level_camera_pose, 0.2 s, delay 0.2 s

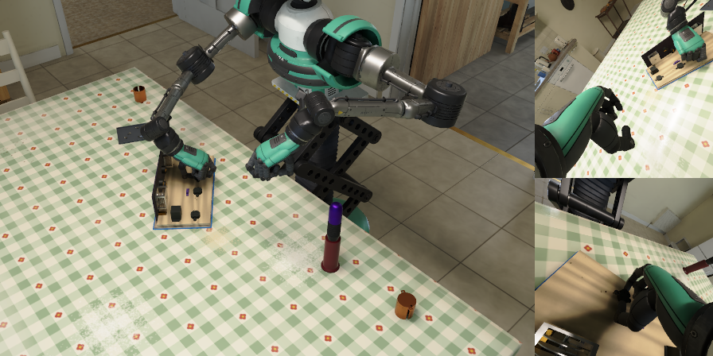R -213 1049 1275, 0 100 0, 100 0 4, 12, tips 17 28 107, 18 65 108, 6 45 63, -10 43 56, -22 42 51. L 4 832 1014, 0 100 0, 99 0 15, 19, tips 16 -23 106, 17 -71 108, 6 -44 74, -10 -40 66, -22 -39 59. Base. Camera 1069, 0 63 77, 100 1 0
R447762569500600500600500504012t500500500i500500500m500500500r500500500l500500500 L501708503500600500599500515019t500500500i500500500m500500500r500500500l500500500 B500500500

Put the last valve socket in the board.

R447765569500600500600500505000t499506498i501493497 L501708504r500499500l500500499
